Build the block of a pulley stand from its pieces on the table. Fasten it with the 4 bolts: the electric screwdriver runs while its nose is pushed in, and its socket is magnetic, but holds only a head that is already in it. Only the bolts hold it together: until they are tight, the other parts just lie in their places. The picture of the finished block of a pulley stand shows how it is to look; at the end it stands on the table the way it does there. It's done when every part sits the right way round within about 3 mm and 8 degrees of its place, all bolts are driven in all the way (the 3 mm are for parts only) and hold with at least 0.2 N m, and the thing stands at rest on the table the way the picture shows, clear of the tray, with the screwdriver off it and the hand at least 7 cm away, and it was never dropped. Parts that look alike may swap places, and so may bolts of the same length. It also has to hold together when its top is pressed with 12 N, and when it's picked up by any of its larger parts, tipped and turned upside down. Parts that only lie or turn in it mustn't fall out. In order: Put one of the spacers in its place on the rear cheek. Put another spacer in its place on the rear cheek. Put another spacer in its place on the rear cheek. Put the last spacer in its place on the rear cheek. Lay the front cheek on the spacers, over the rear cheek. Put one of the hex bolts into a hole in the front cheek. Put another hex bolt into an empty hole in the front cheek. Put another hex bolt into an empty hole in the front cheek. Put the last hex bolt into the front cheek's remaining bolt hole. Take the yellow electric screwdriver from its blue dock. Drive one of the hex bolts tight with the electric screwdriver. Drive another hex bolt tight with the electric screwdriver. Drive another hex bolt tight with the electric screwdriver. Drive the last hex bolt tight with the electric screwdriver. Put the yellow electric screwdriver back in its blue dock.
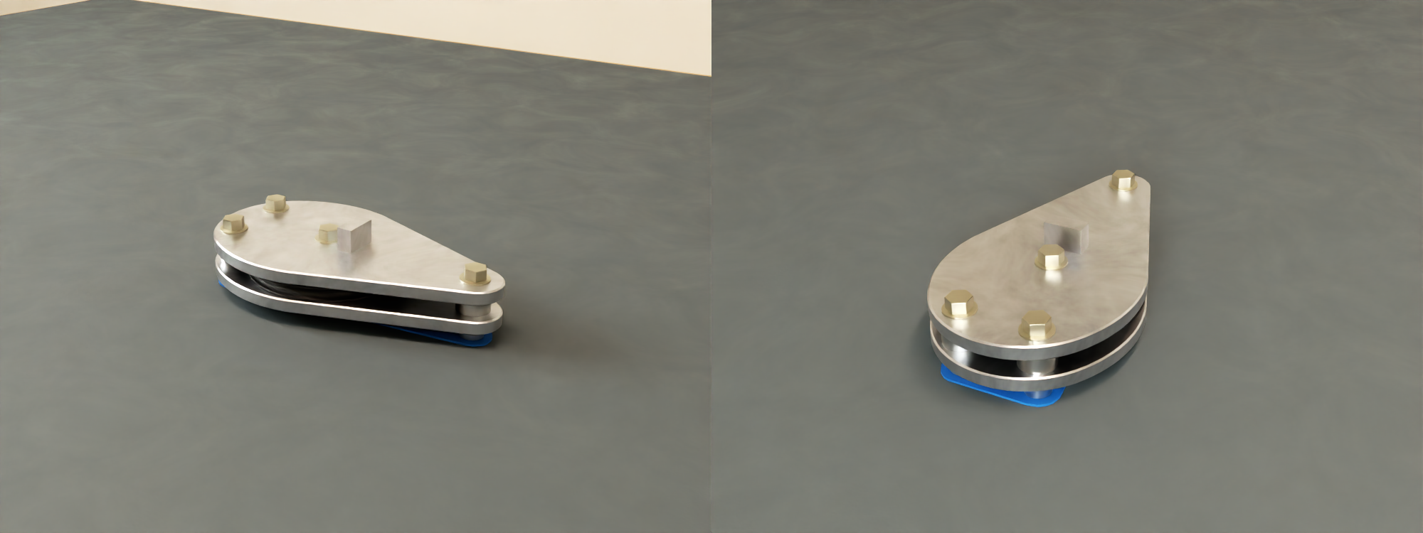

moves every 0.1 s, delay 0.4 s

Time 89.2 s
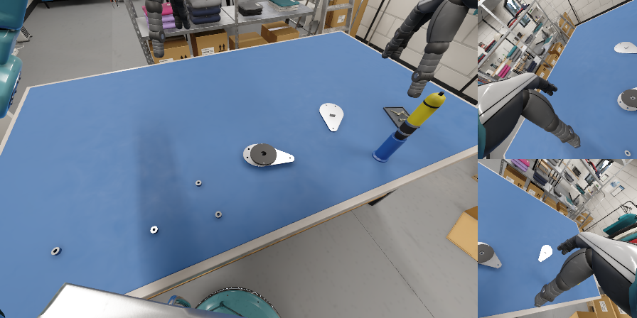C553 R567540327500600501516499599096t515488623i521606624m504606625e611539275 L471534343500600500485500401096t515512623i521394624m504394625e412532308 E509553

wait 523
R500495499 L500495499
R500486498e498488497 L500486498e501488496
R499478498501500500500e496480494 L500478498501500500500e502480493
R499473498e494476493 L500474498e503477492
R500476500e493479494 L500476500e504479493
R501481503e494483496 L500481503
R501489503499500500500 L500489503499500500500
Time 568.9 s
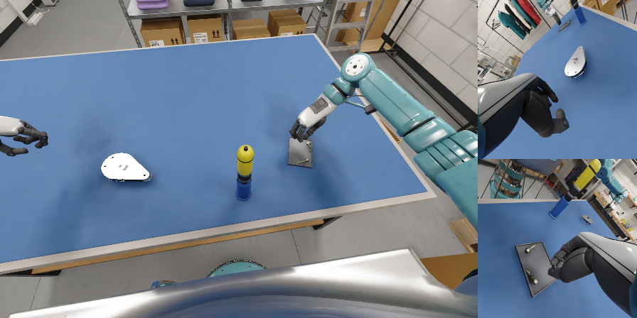C558 R552619346500600500407500462005t515538624i521557625m504558625e598572293 L361608322500600500413500451009t517470607i518436608m507456574e381559258 E492558

hold
hold
B500501500
B500507500
B500519500
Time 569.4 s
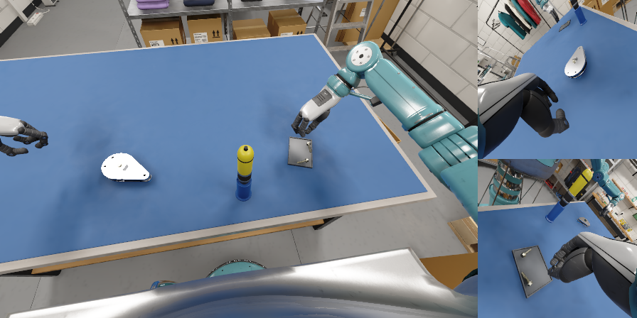C558 R551614346499600500407500462005t515538624i521557625m504558625e599571294 L361608322500600500413500451009t517470607i518436608m507456574e381559258 E492558

B499532500
B499544500
B499553501
B499559501
B499561500
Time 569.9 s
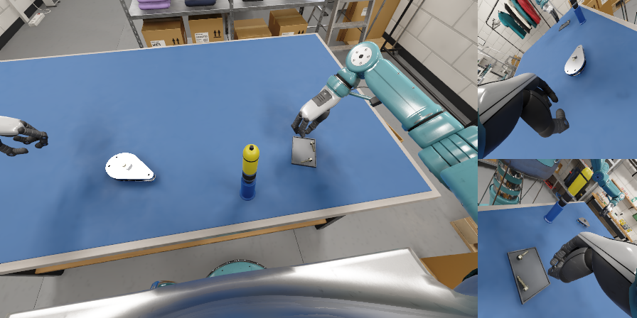C558 R550615344499600500407499463005t515538624i521557625m504558625e598572292 L359608322500600500413500451009t517470607i518436608m507456574e380560259 E492558

B499560500
B499556500
B499549500
B499540500
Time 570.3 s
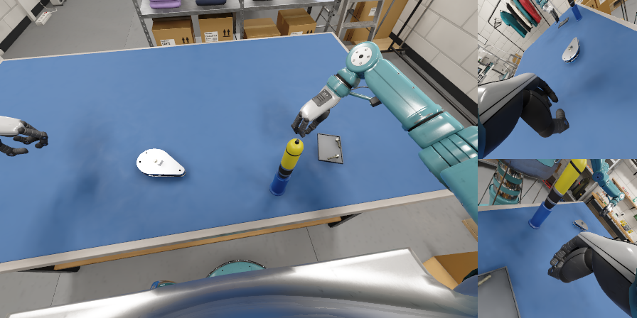C558 R544614342499600500407499464005t515538624i521557625m504558625e594571290 L354607321500600500412500452009t517470607i518436608m507456574e376559258 E492558

B499528500
B500514500
hold
hold
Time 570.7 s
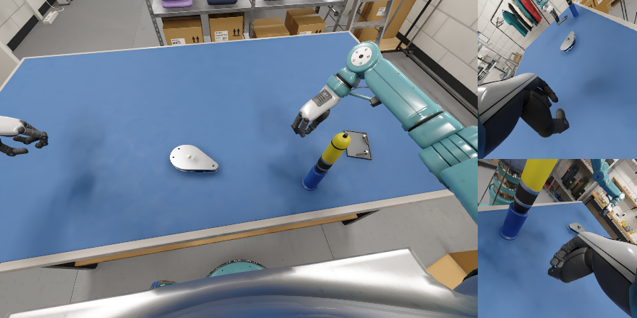C558 R551617343500600500407500463005t515538624i521557625m504558625e600574291 L360611321500600500413500452009t517470607i518436608m507456574e382562258 E492558

R501500500
hold
hold
hold
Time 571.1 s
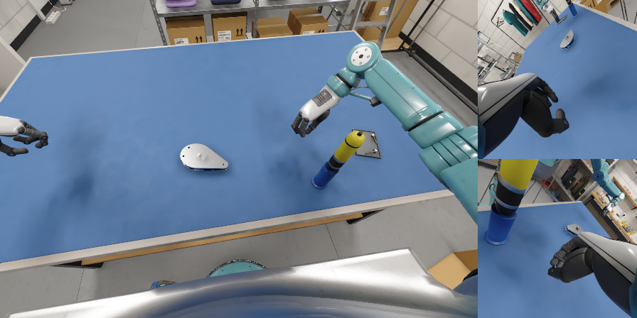C558 R552616345500600500407500463005t515538624i521557625m504558625e599573292 L361609321500600500413500451009t517470607i518436608m507456574e381561258 E492558

hold
hold
hold
hold
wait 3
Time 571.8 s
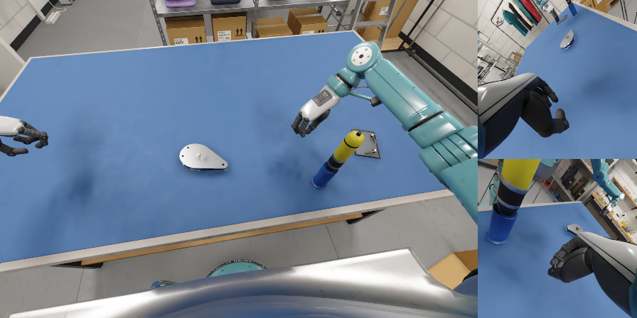C559 R547615345499600500407500464005t515538624i521557625m504558625e594572292 L357609324500600500412500452009t517470607i518436608m507456574e375561260 E492558

hold
hold
hold
hold
hold
hold
hold
hold
hold
hold
hold
hold
hold
hold
Rt500503499
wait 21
R499498498499502500500 L505500501
R498495496498505500500 L512500502
R496489492496510499500 L524500504
R494485488494514499500 L535500506
R492481486493518499500 L545500507
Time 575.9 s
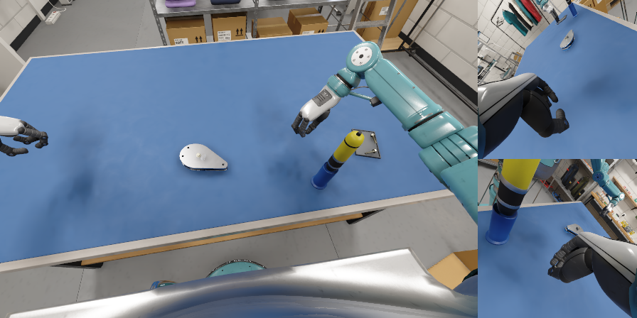C558 R551616344499600500407500463005t515538624i521557625m504558625e599572292 L361609321500600500413500451009t517470607i518436608m507456574e381561257 E492558

R491479485492520499500 L551500509
R489477483493521500500 L554500510
R486477482493522501500 L554500510
R483477479494522501500 L554499509
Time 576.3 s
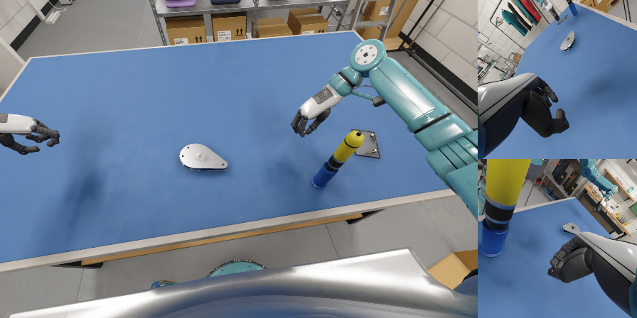C558 R550612341500600495403499475005t515538624i521557625m504558625e601573290 L370609323500600500413500451009t517470607i518436608m507456574e381567253 E492558

R479476478495522501500 L553499508
R476476477496522502500 L550500507
R474478478497523504500 L545502506
R470482479498522506500 L534502504
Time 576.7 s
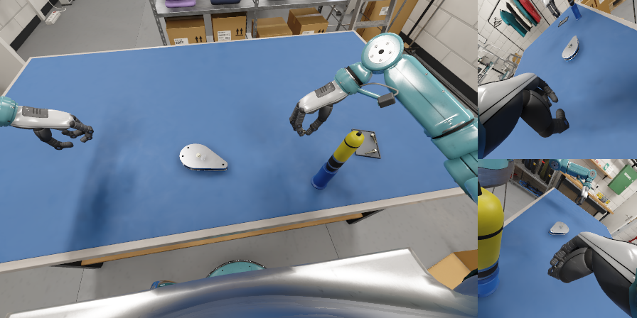C558 R545602334498599485400499505005t515538624i521557625m504558625e607572286 L392609327500600500413500451009t517470607i518436608m507456574e384574251 E492558

R466485479499522508500 L523501503
R466490481499521510500 L511500501
R468495484498519512500
R470500488498518514500 L500500500
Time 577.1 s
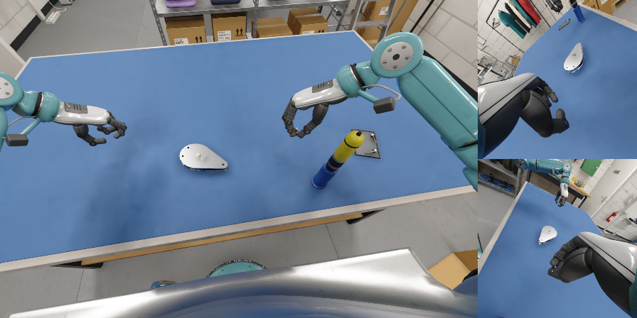C559 R531592325490598482407497538005t515538624i521557625m504558625e607571281 L408609332500600500412500452009t517470607i518436608m507456574e384579256 E492558

R472503492498518514500
R475506495497518515500
R478509497496517516500
R481512499496516516500
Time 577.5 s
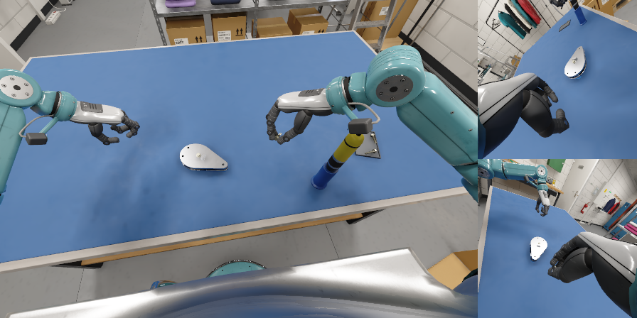C558 R521588317472595486423487562005t515538624i521557625m504558625e612575278 L419609331500600500413500451009t517470607i518436608m507456574e391581255 E492558

R481513501496516516500
R481515502495516515500
R482516502495516515500
R484517503494515515500
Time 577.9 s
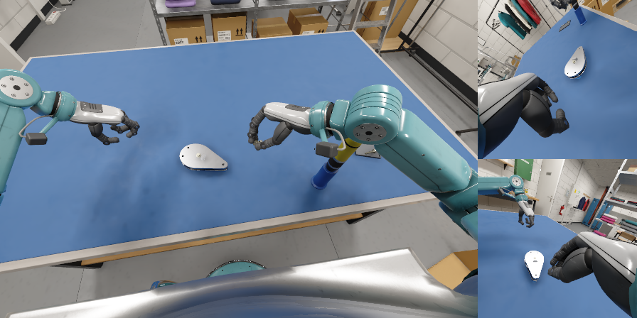C558 R509590314450586492445476580005t515538624i521557625m504558625e608585272 L419609331500600500413500451009t517470607i518436608m507456574e391581255 E492558

R485518504493515515500
R486519505492515515500
R487519506491515515500
R488519506491515515500
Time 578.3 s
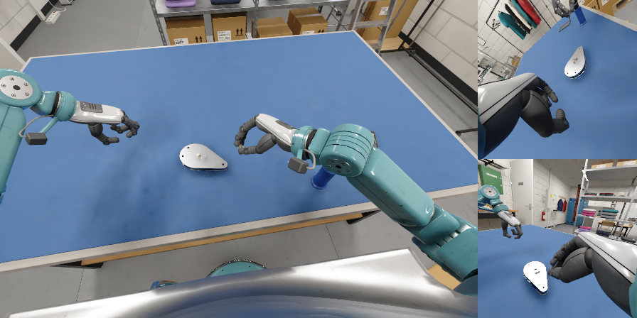C558 R501595315431572500471473592005t515538624i521557625m504558625e598599259 L419609331500600500413500451009t517470607i518436608m507456574e391581255 E492558

R488520505491515515500
R488520505492514515500e466507469
R489518505492513514500e474503478
R492517504494510510500e482501486
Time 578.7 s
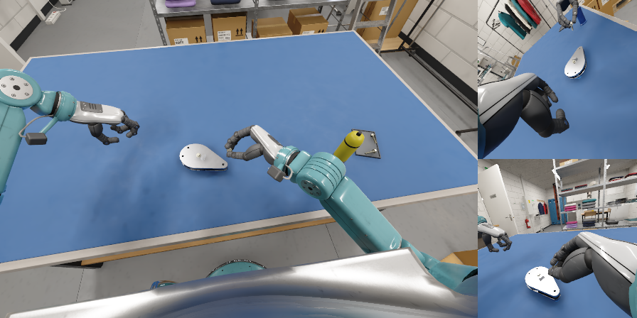C558 R494602318418556508496480598005t515538624i521557625m504558625e585608244 L419609331500600500413500451009t517470607i518436608m507456574e391581255 E492558

R495515503496507506500e489501491
R498515501
R499513500500501501500
R500509500
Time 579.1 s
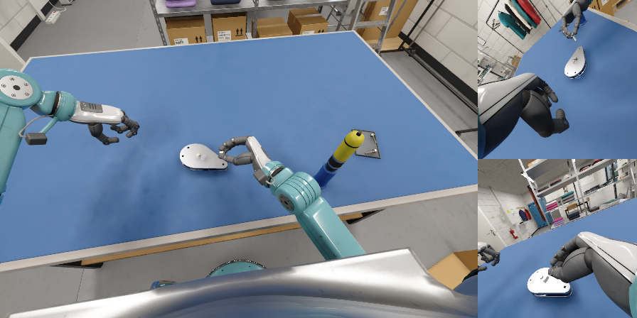C558 R489610320410539520519494598005t515538624i521557625m504558625e572611231 L419609331500600500413500451009t517470607i518436608m507456574e391581255 E492558

hold
hold
hold
hold
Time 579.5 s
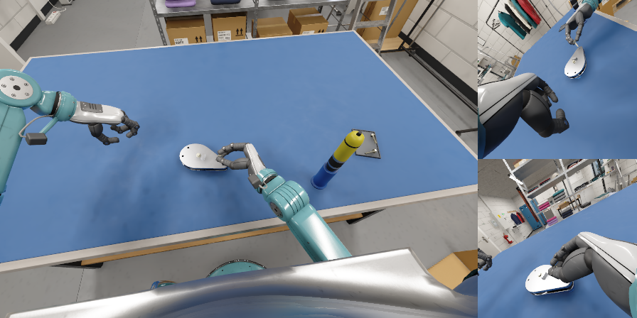C558 R488616321409535524525499597005t515538624i521557625m504558625e569611229 L419609331500600500413500451009t517470607i518436608m507456574e391581254 E492558

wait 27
R500501500498500498500
R500503501495501496500
R499503501495501496500
R499503501
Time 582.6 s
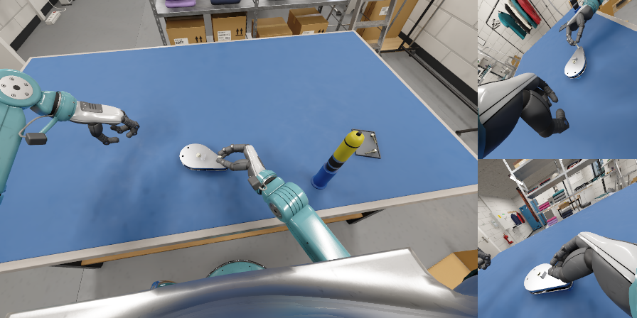C558 R488617321409535524525499597005t515538624i521557625m504558625e569611229 L419609331500600500413500451009t517470607i518436608m507456574e391581255 E492558

R499503500500500501500
R500502500501500503500
R501502500501500505500
R502502500502500507500
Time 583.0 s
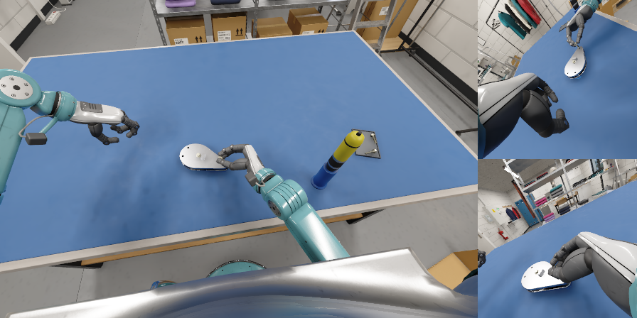C558 R488618321411540523526503597005t515538624i521557625m504558625e567612229 L419609331500600500413500451009t517470607i518436608m507456574e391581255 E492558

R503503499502500510500
R505504498502500511500
R504504499502500508500
R502503499501500504500
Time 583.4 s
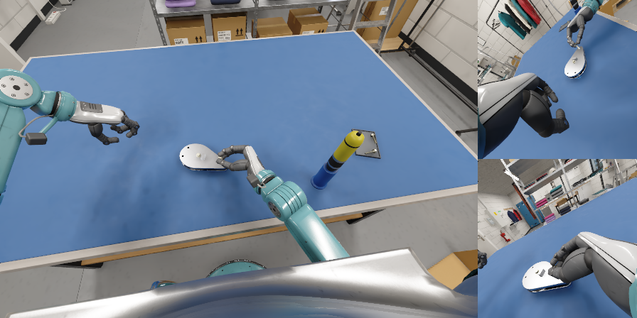C558 R488618321409535523526503597005t515538624i521557625m504558625e568612229 L419609331500600500413500451009t517470607i518436608m507456574e391581255 E492558

hold
R500502500
hold
hold
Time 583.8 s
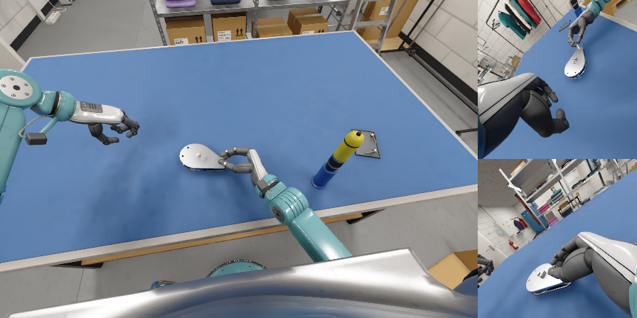C559 R485618323406522525527503596005t515538624i521557625m504558625e566611228 L415609333500600500412500452009t517470607i518436608m507456574e385580257 E492558

hold
hold
hold
Rt499503499
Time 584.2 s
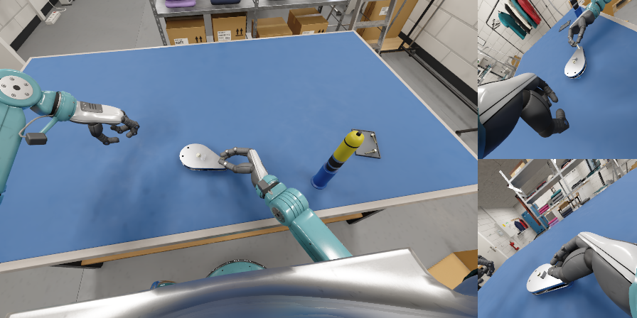C559 R485618323406521525527503596005t516538624i521557625m504558625e566611228 L415609333500600500412500452009t517470607i518436608m507456574e386580257 E492558

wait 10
R500501500
R500500500
hold
R501500500
hold
Rt499503499
R500501500
hold
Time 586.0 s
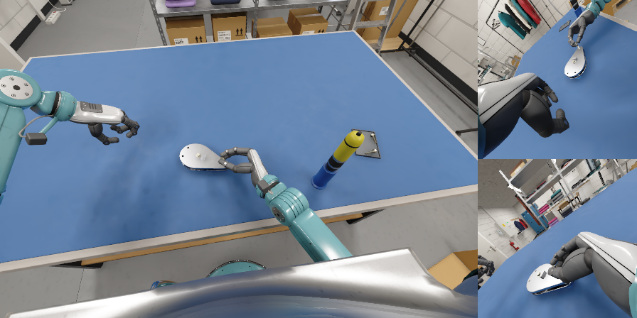C558 R489619321405522524525503597005t515538624i521557625m504558625e572611228 L419609331500600500413500451009t517470607i518436608m507456574e391581255 E492558

R500502500
hold
hold
hold
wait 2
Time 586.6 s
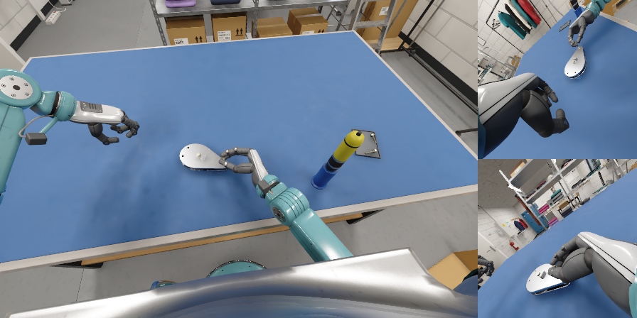C558 R489619321405522524525503597005t515538624i521557625m504558625e572611228 L419609331500600500413500451009t517470607i518436608m507456574e391581255 E492558

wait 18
R499500501500500498500
R499497501499500497500
R499494501498500494500
R498492501498500491500
R497492501498500490500
R496493501498500490500e495501508
